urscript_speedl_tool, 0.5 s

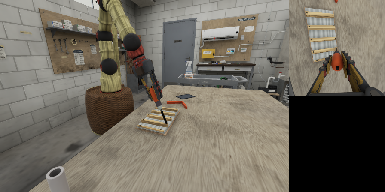R 48 196 629, 38 92 -8, 80 -37 -48, 34. Base. Camera 1141, -1 29 96, 100 3 0

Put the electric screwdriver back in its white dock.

speedl(in_tool([-0.052, 0.016, -0.055, 0.13, -0.04, 0.00]), a=5)
rq_move(209)
set_base([0.000, 0.000, 0.000])
